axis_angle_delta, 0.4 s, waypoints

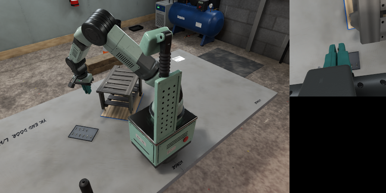R 453 163 964, 12 -15 -98, -78 -62 0, 6. Camera -491 473 1644, 63 -48 -61, -62 -79 -2

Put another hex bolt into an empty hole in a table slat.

position: 2.9 -9.9 4.9; rotation: 0.77 0.63 0.00 24.7; gripper: 0.0
